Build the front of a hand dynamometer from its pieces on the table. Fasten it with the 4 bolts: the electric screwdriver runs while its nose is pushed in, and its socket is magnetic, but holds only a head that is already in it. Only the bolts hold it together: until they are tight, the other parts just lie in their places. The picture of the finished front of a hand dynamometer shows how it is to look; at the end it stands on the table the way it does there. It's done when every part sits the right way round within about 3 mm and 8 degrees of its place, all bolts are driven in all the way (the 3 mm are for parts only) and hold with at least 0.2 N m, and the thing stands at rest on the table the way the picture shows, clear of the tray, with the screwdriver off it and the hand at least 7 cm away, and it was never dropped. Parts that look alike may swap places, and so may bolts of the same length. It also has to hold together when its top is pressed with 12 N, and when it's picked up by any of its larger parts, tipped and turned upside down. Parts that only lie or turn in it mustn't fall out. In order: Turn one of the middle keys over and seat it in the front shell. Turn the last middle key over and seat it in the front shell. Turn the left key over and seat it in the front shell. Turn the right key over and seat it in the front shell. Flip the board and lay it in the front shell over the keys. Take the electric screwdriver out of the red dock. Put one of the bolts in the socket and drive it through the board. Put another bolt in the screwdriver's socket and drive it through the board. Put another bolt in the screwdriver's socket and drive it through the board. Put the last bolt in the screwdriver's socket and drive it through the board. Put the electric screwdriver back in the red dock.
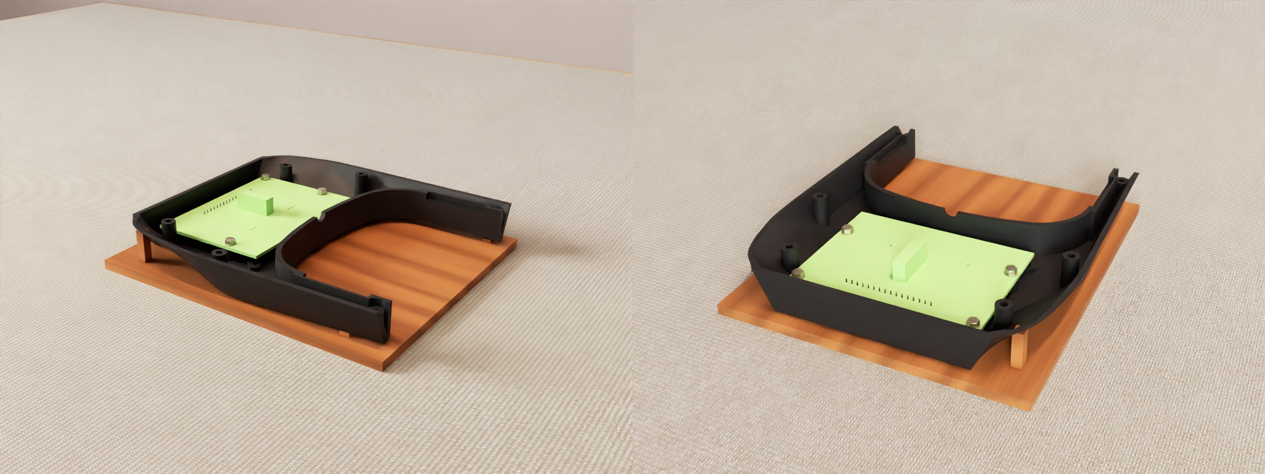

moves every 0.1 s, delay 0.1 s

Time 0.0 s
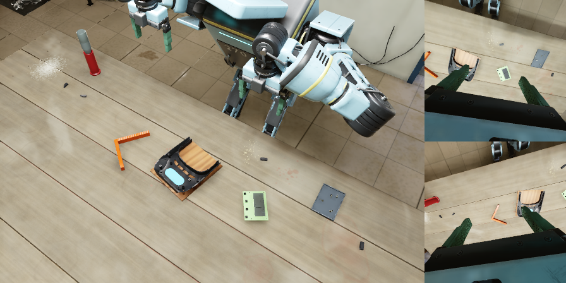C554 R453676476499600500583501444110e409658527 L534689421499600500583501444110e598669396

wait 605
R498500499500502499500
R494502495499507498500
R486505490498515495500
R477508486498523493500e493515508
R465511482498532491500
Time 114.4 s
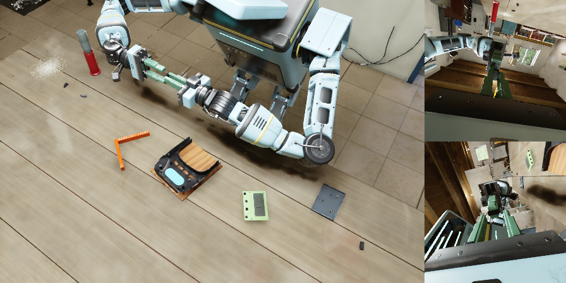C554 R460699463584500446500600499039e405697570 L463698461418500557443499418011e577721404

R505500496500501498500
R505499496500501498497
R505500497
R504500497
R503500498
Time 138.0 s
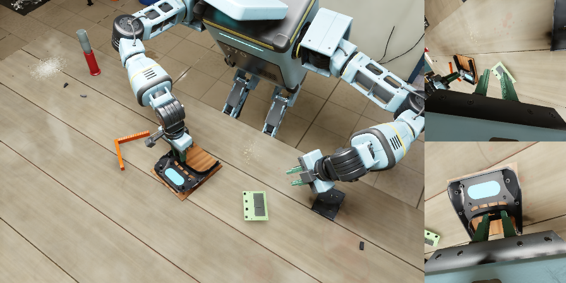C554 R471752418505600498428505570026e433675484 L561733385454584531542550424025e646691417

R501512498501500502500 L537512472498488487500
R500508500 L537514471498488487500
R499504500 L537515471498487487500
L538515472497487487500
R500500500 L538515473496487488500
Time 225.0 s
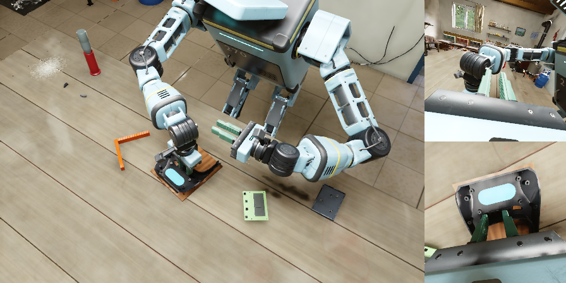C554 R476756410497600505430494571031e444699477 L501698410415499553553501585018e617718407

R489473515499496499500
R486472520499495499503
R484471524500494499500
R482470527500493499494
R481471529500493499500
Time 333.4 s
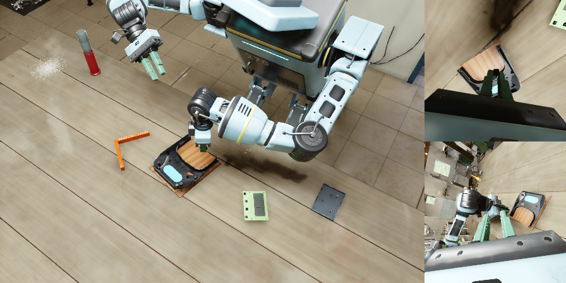C554 R459687448547546425427569496023e425686562 L491739420496600503500503400012e565699396

R501506494500498489507 L491486504508506512500
R500506495501498489500 L490487505508506514500
R500505495501497489505 L490488504508506515500
R500505494501497489500 L491488504508507515500
R500505493501497489500 L491487504508507515500
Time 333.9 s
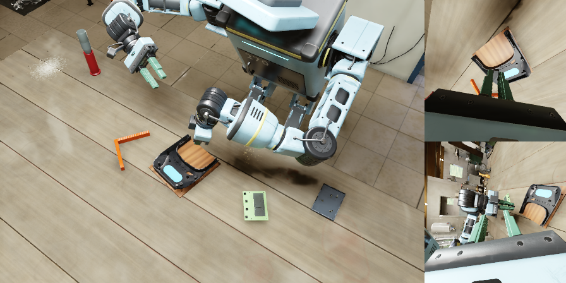C554 R459690445559535428443582494037e424689560 L487731422474595518488515402012e571702393

R500505493501497489500 L491486504507506516500
R499505494501497489500 L491487504507506516500
R500506494501497489500 L491487504507506516500
R500506494502496489500 L490486504506506516500e511512500
R500505494502496490500 L490485504506505516500
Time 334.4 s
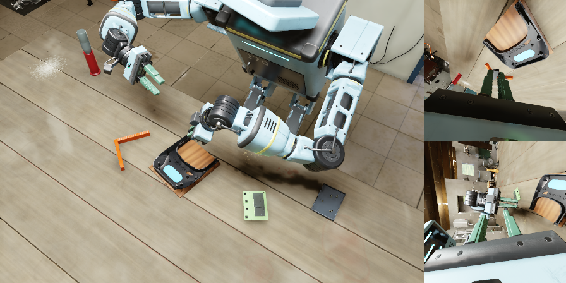C554 R459693441570523432462592493037e423694555 L482724424451580534470522407012e578709392

R500505494502496490500 L491485504506505517500
R500505494502496490500 L492485504506505517500
R501505494502496490500 L492485504505505517500
R500505494502496490500 L492485504505504517500
R500505494503495490500 L493485503505503517500
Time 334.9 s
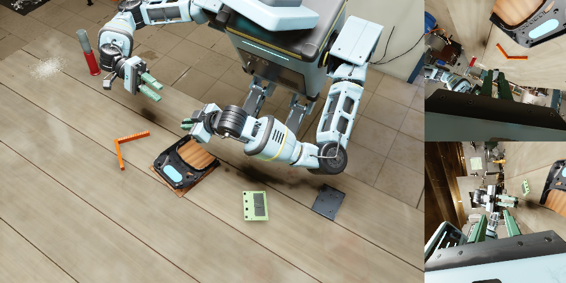C554 R459696438578511438481598494037e423700548 L477715426433558547455519413012e582717394

R501505494503495491500 L493484503505503518500
R503504494502496492500 L492484503504503518500
R505503494501498494500 L492484503504503517500
R507502494501498496500 L493484502504502517500
R509501493 L494484502505501518500
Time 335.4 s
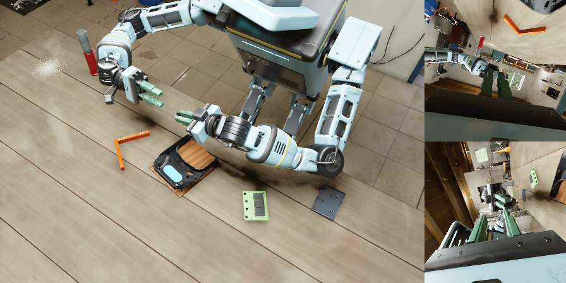C554 R460698435583501445497600497037e423705542 L473707428422530555445510417012e583727398

R511500492 L494485501504501517500
R511500493 L495488500503501514500
R508500495 L496490501503501511500
R506500497 L497493501502500508500
R504499498 L498496501501500505500
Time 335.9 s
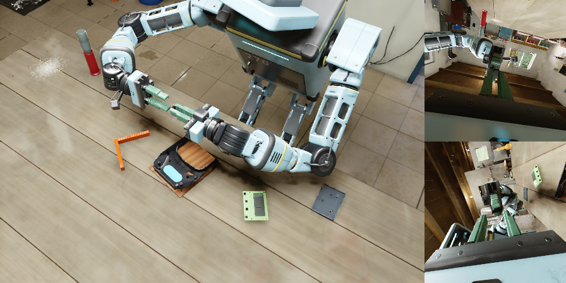C554 R465698431584500446499600498037e424707538 L470699428419503558442499419012e581735406

hold
R500500499
hold
hold
hold
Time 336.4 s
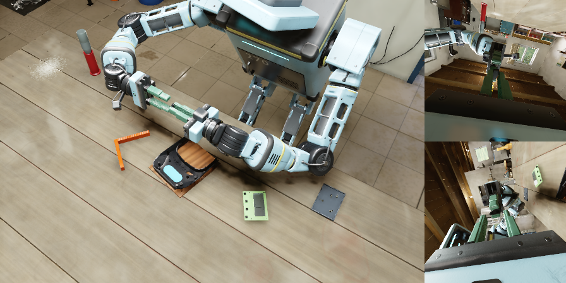C554 R466698431584500446499600498037e424707537 L469698428418499558442497418012e580737407

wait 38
R501500499500500499500
R503500498500501499497
R505501496
R505501496501501499500
R505500496
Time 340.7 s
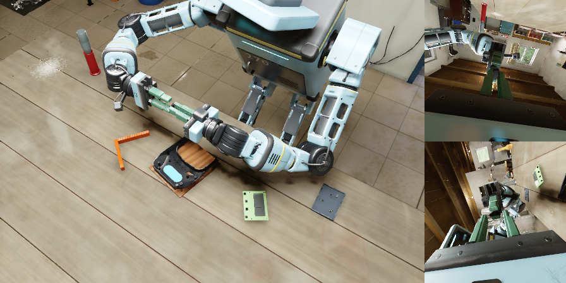C554 R468698429583499445500600498034e424707537 L469698428418499558442497418012e580737407

R505500497
hold
R502500499
hold
hold
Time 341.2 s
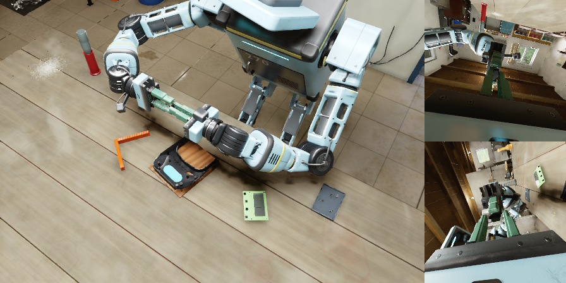C554 R470698428583499445501600499034e424708536 L469698428418499558442497418012e580737407

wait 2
R500500500500500500495
hold
R500500500500500500495
hold
R500500500500500500495
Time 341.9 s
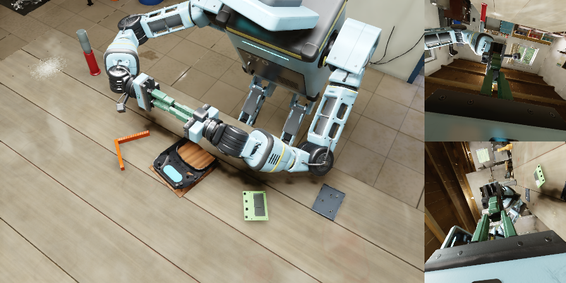C554 R470698428583499445501600499026e424708536 L469698428418499558442497418012e580737407

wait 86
L500500500500500500507
hold
hold
hold
hold
hold
hold
R499500500 L501499499
L503499498
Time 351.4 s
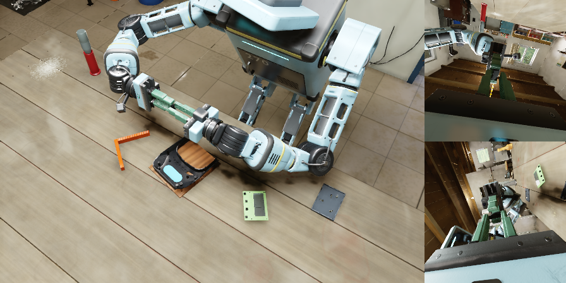C554 R470698428583499445501600499026e424708536 L469698428418499558442497419019e580736407

R497500502 L507500496
R494501503500500501500e498495504 L511502493e511500494
R494505503502500503500 L514504490498500499500
R495508501504500505500 L517506488495500498500
R498513498506500508500 L518509486492501497500
